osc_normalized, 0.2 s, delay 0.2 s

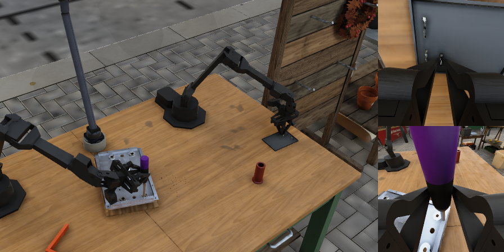R 432 -32 951, 3 93 -37, 100 -3 0, 31. L 437 761 775, 1 1 -100, -9 -100 -1, 12. Camera 1455 -764 2194, -58 52 -63, 63 77 7

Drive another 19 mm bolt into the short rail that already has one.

[0.000, 0.000, 0.000, 0.000, 0.000, 0.000, 0.37, 0.003, -0.020, 0.000, -0.005, 0.010, -0.012, 0.94]
